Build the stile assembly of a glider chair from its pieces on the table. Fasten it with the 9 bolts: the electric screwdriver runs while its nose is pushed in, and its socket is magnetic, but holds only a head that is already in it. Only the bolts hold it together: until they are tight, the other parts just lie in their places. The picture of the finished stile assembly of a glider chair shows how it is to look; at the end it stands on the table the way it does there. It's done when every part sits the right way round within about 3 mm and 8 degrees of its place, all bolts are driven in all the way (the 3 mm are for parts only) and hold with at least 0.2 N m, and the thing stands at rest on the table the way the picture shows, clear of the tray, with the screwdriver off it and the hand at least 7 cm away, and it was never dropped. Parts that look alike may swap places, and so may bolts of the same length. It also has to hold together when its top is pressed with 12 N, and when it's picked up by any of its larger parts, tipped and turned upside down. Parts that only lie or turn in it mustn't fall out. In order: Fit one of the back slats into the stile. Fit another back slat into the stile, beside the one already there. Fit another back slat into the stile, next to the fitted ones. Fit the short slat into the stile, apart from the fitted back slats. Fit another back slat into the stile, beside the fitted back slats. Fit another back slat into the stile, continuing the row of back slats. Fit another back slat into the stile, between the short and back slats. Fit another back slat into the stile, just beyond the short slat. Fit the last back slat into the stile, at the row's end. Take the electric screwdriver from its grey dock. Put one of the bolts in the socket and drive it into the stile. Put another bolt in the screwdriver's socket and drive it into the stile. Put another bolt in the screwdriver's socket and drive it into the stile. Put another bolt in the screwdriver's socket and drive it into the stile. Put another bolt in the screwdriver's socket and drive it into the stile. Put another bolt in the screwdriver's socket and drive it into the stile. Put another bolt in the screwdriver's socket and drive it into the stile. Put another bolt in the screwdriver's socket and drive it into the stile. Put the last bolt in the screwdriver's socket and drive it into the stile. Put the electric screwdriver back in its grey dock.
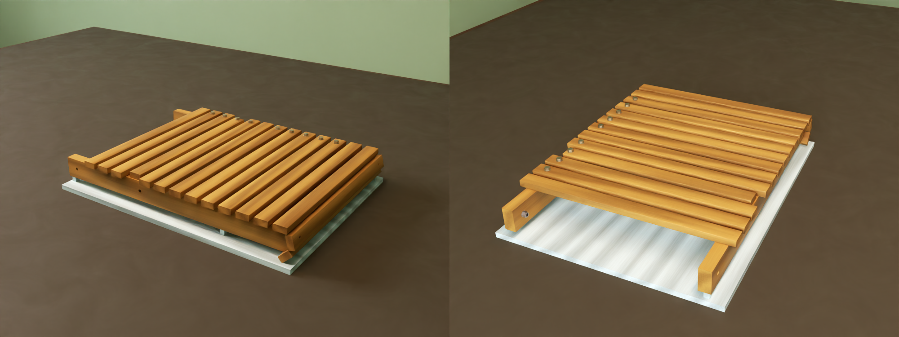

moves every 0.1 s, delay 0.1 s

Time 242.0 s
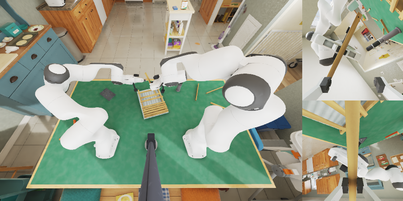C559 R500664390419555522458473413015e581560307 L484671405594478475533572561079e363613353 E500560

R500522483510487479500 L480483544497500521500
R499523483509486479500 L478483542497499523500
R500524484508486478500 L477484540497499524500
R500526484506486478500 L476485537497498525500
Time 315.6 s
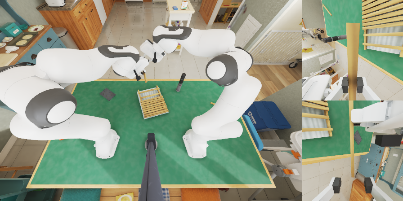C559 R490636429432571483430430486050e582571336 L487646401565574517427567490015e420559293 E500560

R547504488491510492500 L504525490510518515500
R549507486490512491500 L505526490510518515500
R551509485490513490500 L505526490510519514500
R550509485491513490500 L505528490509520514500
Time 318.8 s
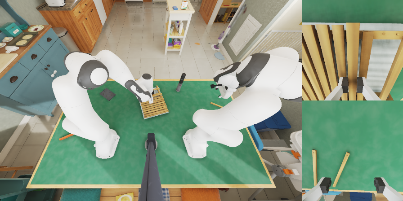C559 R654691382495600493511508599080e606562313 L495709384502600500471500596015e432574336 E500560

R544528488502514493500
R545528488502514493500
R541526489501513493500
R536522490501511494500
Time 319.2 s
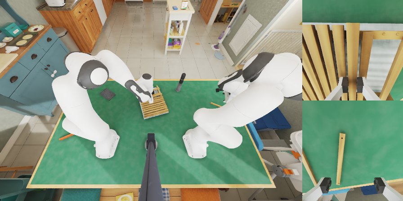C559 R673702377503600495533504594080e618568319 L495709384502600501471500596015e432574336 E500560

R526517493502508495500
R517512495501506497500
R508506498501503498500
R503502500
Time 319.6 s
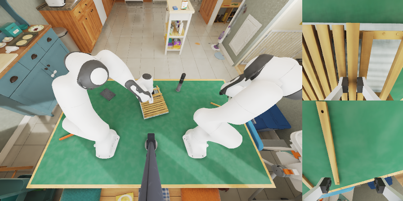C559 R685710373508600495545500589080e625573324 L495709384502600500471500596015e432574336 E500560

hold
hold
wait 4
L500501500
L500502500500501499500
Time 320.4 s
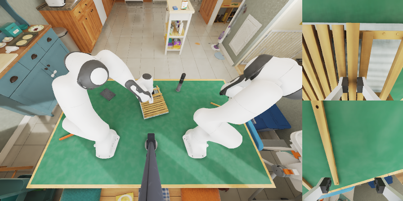C559 R686710373509599496546499589080e626574324 L495709384502600500471500596015e432574336 E500560

L500502500501501498500
L500503500
L501503500
hold
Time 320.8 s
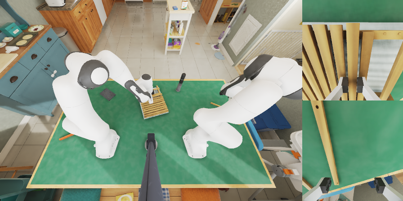C559 R686710373509599496546499589080e626574324 L495710384504600501472500596015e432575337 E500560

L500501500
L500502500
hold
hold
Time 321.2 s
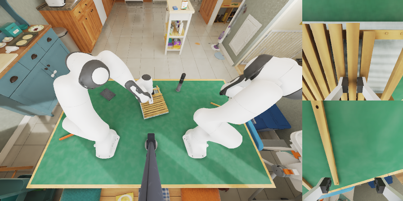C559 R686710373509599496546499589080e626574324 L495711384504600501472500596015e432575337 E500560

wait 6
L500500500500500499514
L500500500500500499509
L500500500500500500500
hold
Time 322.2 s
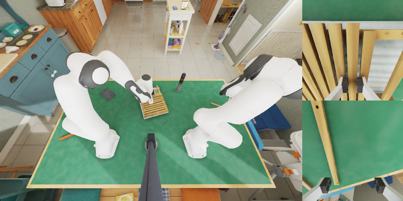C559 R686710373509599496546499589080e626574324 L495711384505600501472500596019e432576337 E500560

hold
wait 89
R499501499500500500460 L500499500
R496502496500500501460 L500496500
R491505491501500503460 L500492500
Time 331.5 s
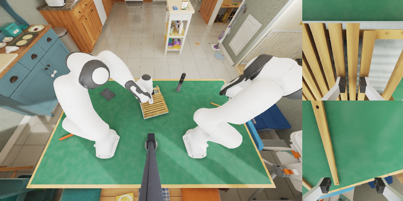C559 R685710372509599496546499589078e626574324 L495711384505600501472500596024e432575337 E500560

R485508485502501505461 L500487500
R481511480503501506500 L500483500
R481513481503501505500 L500481500
R484515484502500504500 L500482500
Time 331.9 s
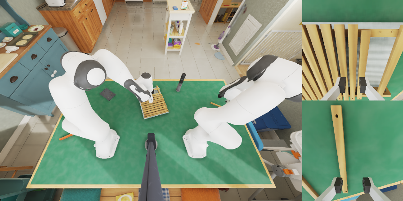C559 R679714366503600499547499589032e627573321 L495705384505600501472500596024e430573334 E500560

R490516491501500503500 L500487500
R496515495 L500492500
R498513499
R499509500 L500499500
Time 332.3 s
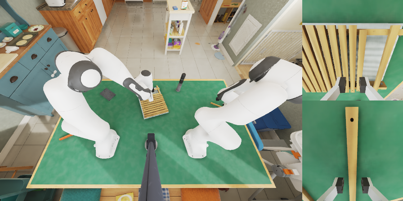C559 R675720362499600501547500588032e630575321 L495700384505600501472500596024e429570330 E500560

R500505500
hold
R500501500
hold
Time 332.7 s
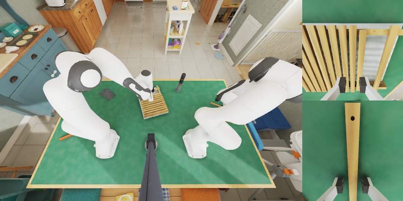C559 R675722362499600501547500588032e632576322 L495700384505600501472500596024e428570330 E500560

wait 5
R500500500500500500468
hold
hold
hold
hold
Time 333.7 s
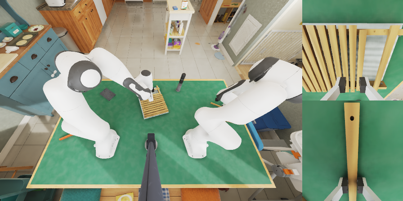C559 R675722362499600501547500588015e632576322 L495700384505600501472500596024e428570330 E500560

R500498500
R500494499
R500487499
R500479500500501501500
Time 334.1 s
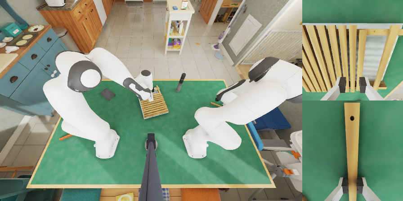C559 R675722362499600501547500588014e631576322 L495700384505600501472500596024e428570330 E500560

R500469500500502501500
R499461500500503502500
R499454500500504503500
R499450500500506504500
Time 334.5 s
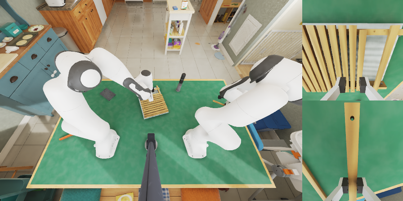C559 R675709362498600501549500587014e623569315 L495700384505600501472500596024e428570330 E500560

R498447501500508505500
R496447502500509506500
R491449504500508507500
R485452507500508507500
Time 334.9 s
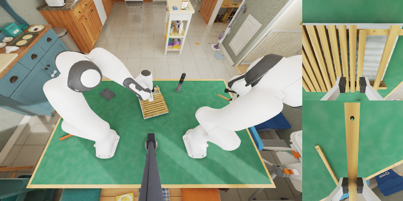C559 R674688362492600502558503581014e607561306 L495700384505600501472500596024e428570330 E500560

R478455510500508507500
R470459512500508508500
R463463514499508508500
R459466516499508508500
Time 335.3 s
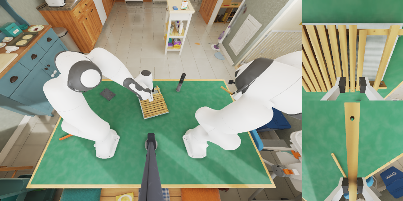C559 R665669366483598504567509574014e594558298 L495700384505600501472500596024e428570330 E500560

R457471517499508509500
R455475517499508510500e478501490
R452481517499508510500
R450485518499508510500 L500499500500500500503
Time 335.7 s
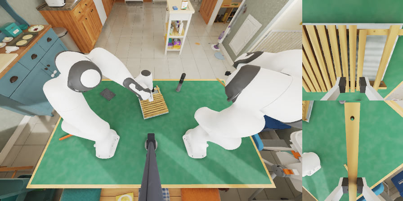C559 R647656373472596506574518564014e583558292 L495700384505600501472500596024e428570330 E500560

R448491518499508510500 L500497500499498498500
R448494517499508510500 L499493501499496495500
R447496516498507511500 L498488502497493490500
R446498516498507512500e492502496 L497482503496490486500
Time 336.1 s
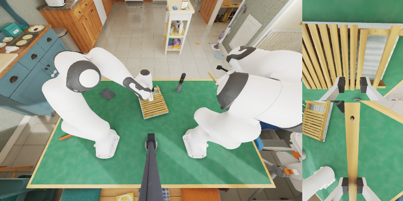C559 R625652380460591508579529554014e577559288 L495699384508600501469502595027e427569329 E500560

R445499515498507512500 L495477505494488483500
R446499514498507511500 L495475505492486481500
R446500512498507511500 L494475506491485480500
R445500511498506512500 L495475506490486480500
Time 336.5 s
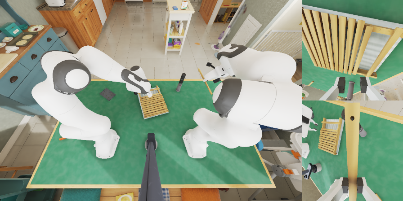C559 R605651385448585509578542546014e574560286 L493691385528596497458516589027e420565324 E500560

R445500511498506513500 L495476505488487480500
R445499510497506513500e497501498 L496476505487487479500
R445499509497506513500 L496477505486488479500
R445499509497506513500 L496478505485489480500
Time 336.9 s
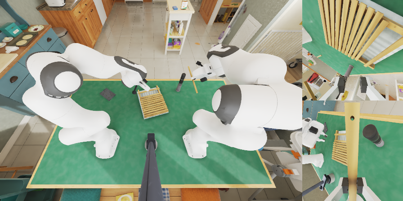C559 R582651390436576512574557537014e573560284 L491681387556582491449542575027e416563318 E500560

R445499508496506513500 L495480505483490480500e488500501
R445499506496506513500 L494481506483491480500
R444499505496505514500 L493482506482492480500
R444500505496505515500 L494483506482493480500
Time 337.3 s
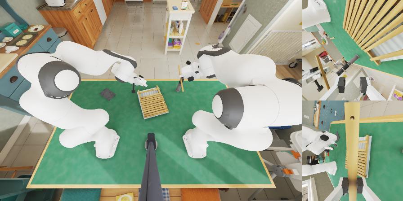C559 R556650394423562514563573526014e574560285 L489671390581557487456574551027e413562317 E500560

R444499505496505516500e504498513 L494486506481494481500
R445498505495505517500 L494487505481495481500
R445499505495504518500 L495488505481496481500
R446500504494504518500 L499489504482498482500e465520526
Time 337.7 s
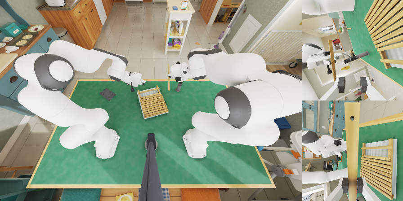C559 R536650396413547515549585518014e576559290 L487666392593532484473592528027e402566325 E500560

R448505503494504519500 L504492503485499485500
R452510503494503520500 L510494500489500489500
R460518502494502520500 L513496498494500494500
R469522501494502518500 L513498498497500497500
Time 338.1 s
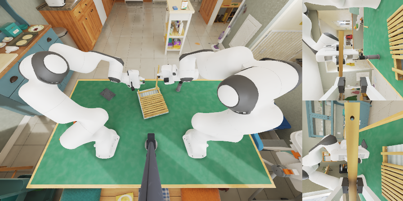C559 R511651398404521517522597507014e581560304 L488661393598503483497600502027e390573334 E500560

R479522501495502513500 L509500499
R487517500497501509500
R493511500498500505500
hold
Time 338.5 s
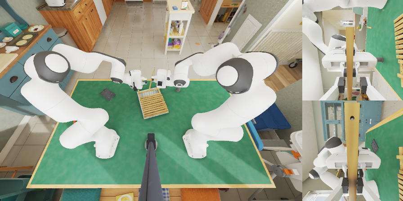C559 R501659398402502518502600501014e587565324 L492661393598500482500600500027e390574336 E500560

hold
hold
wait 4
L503500500
L507500499
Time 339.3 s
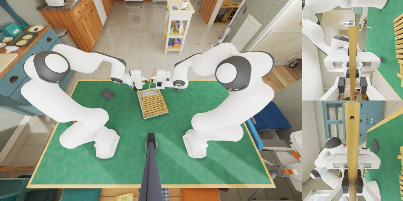C559 R500661398402501518501600500014e587566326 L492661393598500483500600500027e390574337 E500560

L512500498500499499500
L515500498
L512500498
L508500499
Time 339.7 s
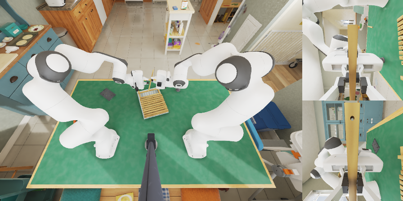C559 R500661398402501518501600500014e587566326 L496661392599499483501600500027e391575338 E500560

L505500499500500500500
R500500500 L504500499
L502500500
L502500500
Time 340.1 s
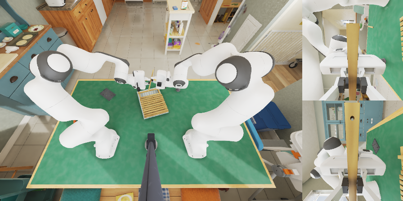C559 R500661398402501518501600500014e587566326 L499661392599499483501600500027e392576339 E500560

hold
hold
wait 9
L499499500
hold
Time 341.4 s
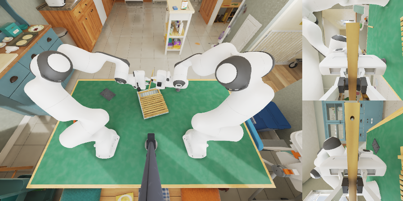C559 R500661398402501518501600500014e587566326 L499661392599499483501600500027e392576339 E500560

hold
L500500500500500500496
hold
L500500500500500500496
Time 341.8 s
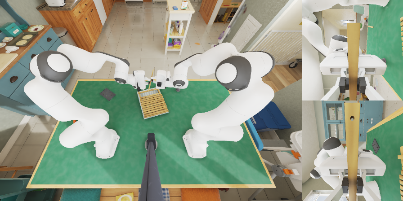C559 R500661398402501518501600500014e587566326 L499660392599499483501600500023e392576339 E500560

hold
L500500500500500500496
hold
L500500500500500500496
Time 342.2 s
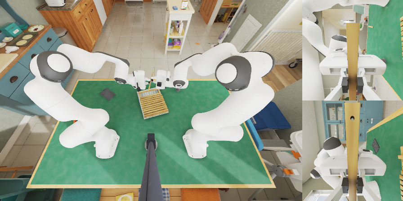C559 R500661398402501518500600500014e587566326 L499661392599499483501600500015e392576339 E500560

hold
hold
hold
L500500500500500500506
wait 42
R500500500500500500515
hold
hold
hold
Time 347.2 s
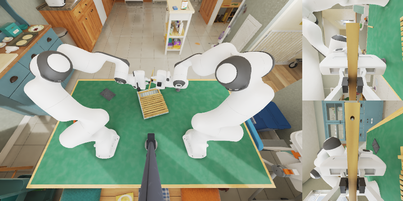C559 R500661398402501518501600500028e587566326 L499661392599499483501600500015e392576339 E500560

R501500500
R504500499
R509500499
R517500497 L500500500501500501500
